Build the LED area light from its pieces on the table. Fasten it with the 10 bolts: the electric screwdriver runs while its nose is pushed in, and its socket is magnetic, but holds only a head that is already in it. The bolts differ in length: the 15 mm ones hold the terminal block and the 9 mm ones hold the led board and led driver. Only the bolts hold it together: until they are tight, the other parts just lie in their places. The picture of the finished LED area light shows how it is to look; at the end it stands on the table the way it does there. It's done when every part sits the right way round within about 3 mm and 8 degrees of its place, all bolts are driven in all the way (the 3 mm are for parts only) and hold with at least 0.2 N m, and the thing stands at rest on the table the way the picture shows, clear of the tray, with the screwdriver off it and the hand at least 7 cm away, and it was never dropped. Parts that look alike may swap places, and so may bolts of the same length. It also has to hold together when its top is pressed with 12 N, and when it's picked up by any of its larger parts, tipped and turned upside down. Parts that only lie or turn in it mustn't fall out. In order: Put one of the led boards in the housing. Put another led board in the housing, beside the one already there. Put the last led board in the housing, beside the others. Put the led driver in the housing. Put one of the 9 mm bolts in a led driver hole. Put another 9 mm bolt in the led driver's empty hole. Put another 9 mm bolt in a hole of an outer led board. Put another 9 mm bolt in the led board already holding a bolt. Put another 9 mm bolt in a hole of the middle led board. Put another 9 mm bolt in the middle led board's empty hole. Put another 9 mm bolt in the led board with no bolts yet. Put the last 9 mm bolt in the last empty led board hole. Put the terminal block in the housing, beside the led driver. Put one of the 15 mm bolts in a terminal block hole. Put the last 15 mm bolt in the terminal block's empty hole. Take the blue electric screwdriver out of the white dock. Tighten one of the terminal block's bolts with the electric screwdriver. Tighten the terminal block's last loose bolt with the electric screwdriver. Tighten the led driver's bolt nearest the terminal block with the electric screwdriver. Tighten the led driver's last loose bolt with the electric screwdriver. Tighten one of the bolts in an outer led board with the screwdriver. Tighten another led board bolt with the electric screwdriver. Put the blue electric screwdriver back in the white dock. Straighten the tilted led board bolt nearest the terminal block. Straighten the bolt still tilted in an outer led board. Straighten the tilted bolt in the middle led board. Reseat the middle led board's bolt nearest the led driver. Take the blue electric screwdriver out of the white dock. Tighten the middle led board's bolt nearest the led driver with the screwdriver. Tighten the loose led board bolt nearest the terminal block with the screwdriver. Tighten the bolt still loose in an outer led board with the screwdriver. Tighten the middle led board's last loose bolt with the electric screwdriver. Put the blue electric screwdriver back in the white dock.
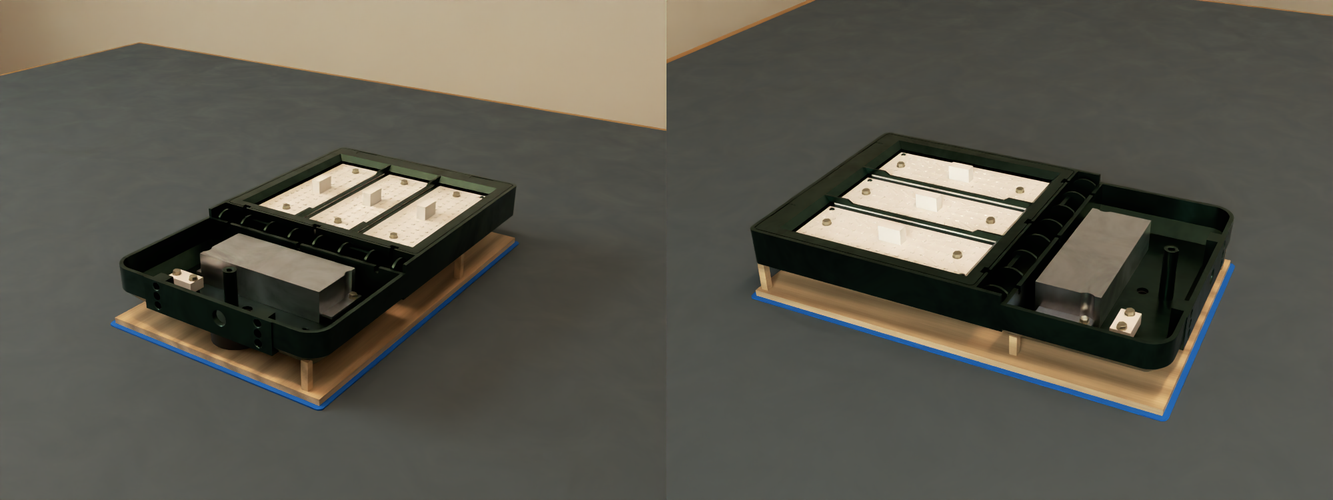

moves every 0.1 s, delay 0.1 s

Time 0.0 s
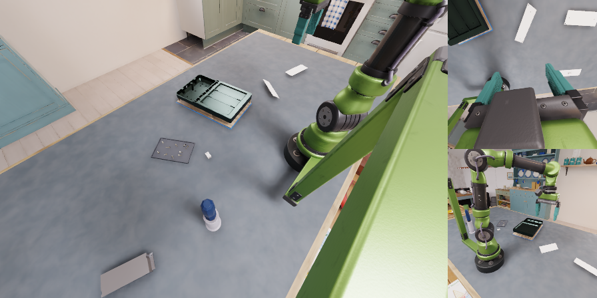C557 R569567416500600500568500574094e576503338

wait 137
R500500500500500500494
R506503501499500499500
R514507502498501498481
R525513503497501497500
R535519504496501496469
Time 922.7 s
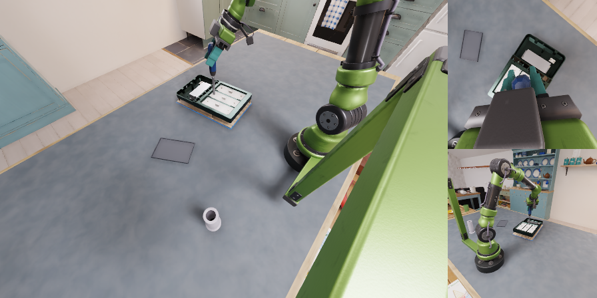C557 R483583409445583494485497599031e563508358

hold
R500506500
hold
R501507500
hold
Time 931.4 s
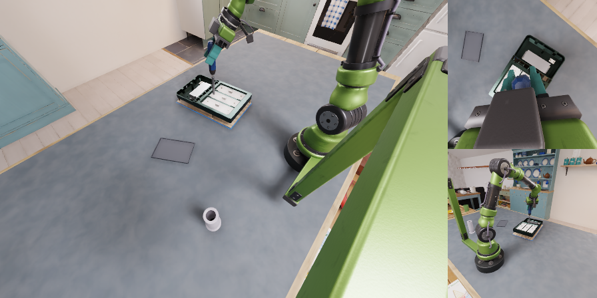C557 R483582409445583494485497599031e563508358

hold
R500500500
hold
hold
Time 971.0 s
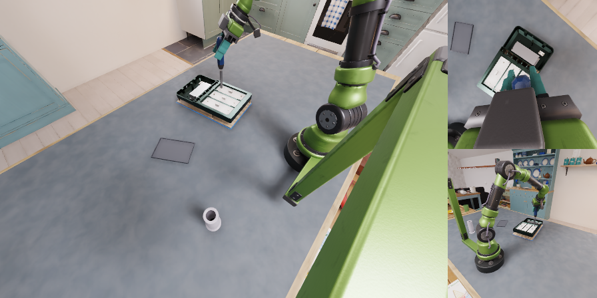C557 R491583420446584495484496599031e564509363

hold
R500504499
hold
hold
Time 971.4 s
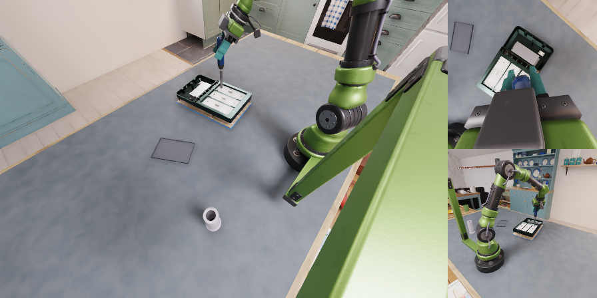C557 R491583420446584495484496599031e564509363

hold
hold
R499505499
hold
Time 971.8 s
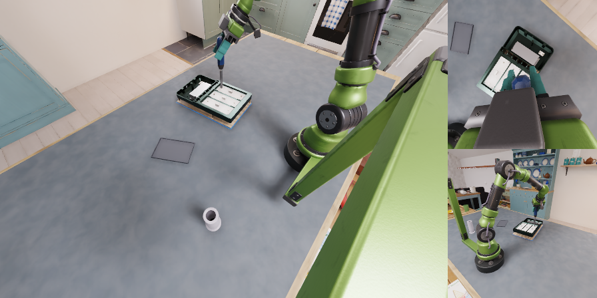C557 R491583420446584494484496599031e564509363

hold
R500505499
hold
R499505499
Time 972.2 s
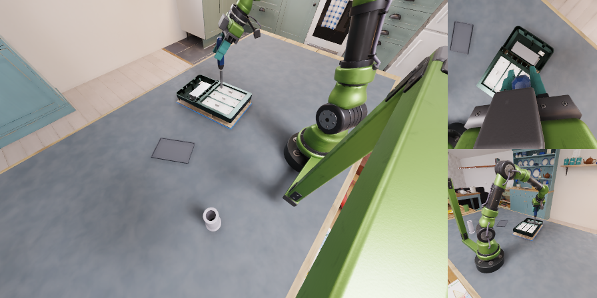C557 R491583420446584494484496599031e564510363

hold
hold
hold
R499505499
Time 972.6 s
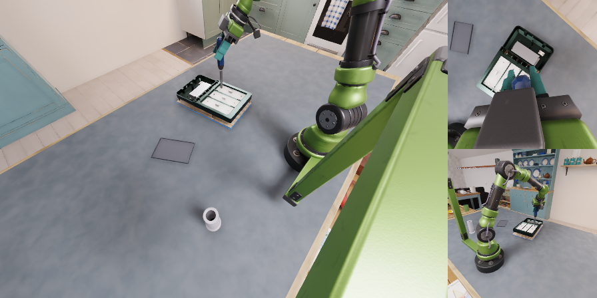C557 R491584420446584494484496599031e564510363

hold
hold
R500505499
R500506499
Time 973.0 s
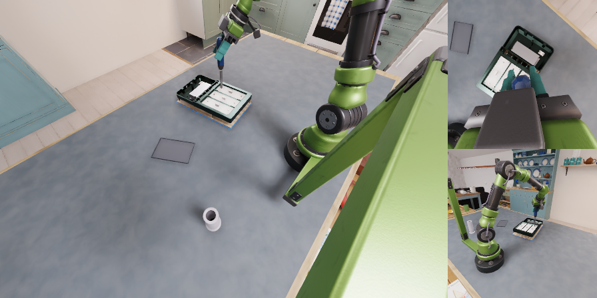C557 R491584420446584494484496599031e564510363

hold
hold
R500507499
hold
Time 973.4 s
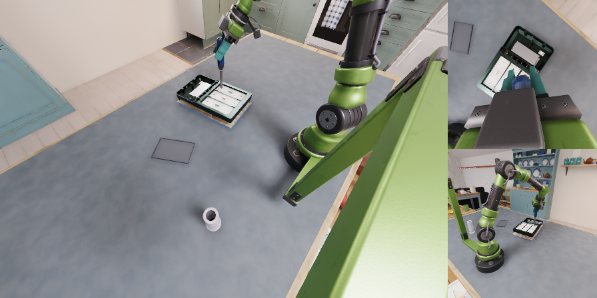C557 R491584420446584494484496599031e564510363

hold
hold
hold
hold
